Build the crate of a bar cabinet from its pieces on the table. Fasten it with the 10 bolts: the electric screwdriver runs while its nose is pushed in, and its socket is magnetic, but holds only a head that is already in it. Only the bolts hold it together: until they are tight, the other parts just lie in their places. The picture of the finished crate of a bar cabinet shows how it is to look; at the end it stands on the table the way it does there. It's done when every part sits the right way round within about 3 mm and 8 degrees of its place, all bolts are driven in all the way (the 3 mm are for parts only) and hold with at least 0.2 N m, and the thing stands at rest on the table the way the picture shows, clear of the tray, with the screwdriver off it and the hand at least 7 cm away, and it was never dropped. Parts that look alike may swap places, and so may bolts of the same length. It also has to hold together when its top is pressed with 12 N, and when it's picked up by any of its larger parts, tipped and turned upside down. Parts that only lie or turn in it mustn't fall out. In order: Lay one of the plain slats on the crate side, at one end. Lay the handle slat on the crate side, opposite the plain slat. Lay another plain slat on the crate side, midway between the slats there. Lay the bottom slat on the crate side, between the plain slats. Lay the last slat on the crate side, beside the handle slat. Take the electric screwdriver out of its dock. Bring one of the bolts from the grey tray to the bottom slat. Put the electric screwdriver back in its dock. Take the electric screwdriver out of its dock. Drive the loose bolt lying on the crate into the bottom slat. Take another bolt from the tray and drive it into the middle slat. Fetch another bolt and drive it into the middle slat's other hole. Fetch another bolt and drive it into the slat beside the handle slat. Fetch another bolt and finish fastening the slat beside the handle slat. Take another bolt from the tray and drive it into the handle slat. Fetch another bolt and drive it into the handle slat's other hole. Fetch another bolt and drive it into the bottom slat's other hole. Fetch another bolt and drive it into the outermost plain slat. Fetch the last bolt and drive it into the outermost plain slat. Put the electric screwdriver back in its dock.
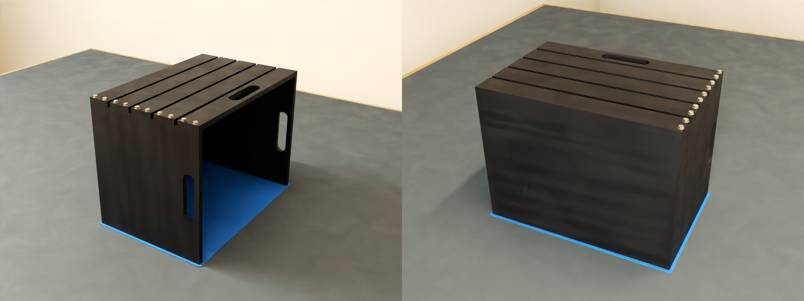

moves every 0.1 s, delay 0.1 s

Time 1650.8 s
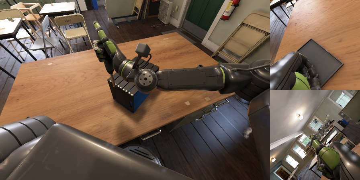C553 R462546325401489498500484599000t564595580i522534563m506532558r488529554l472542570e583549294 L350654280520598505563491423000t518462607i519445608m506457574r490459566l479461559e414605212

R513498477 Lt500497500
R508501486 Lt500496500i500502500
R503497493 L500499500t500499499i500502499
Lt500499498i500503498m500500498r500500497l500500498
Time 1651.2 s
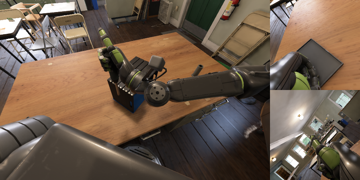C553 R467545315401489498500484599000t564595580i522534563m506532558r488529554l472542570e588547292 L350654280520598505563491423000t518460607i519448608m506457574r490459566l479461559e414606213

Lm500500497
Lt500497498i501503498m500500497r500500497l501500497
Lm500500497r500500497
Lm500500497l500499498
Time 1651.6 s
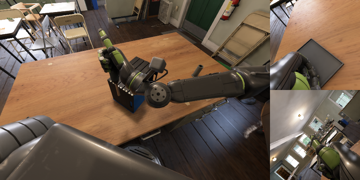C553 R467546314401489498500484599000t564595580i522534563m506532558r488529554l472542570e588547292 L350654280520598505563491423000t518461606i519448607m506457571r490459563l479461557e414605213

Li500503499r500499498
Lm500499498l500499499
Lr500499499
hold
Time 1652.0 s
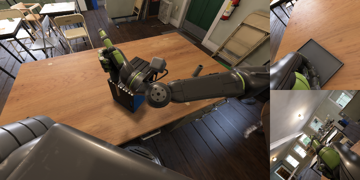C553 R467546314401489498499484599000t564595580i522534563m506532558r488529554l472542570e588547292 L350654280520598505563491423000t518461606i519448608m506457568r490459561l478460555e414606213

L501497500
L501494500
L501489500
L501486500
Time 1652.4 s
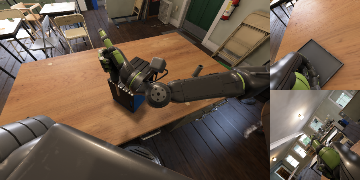C553 R467546314401489498499484599000t564595580i522534563m506532558r488529554l472542570e588547292 L350653280520598505563491423000t518461606i519448608m506456567r490458560l479459554e414605213

L501487500
L501490500
hold
hold
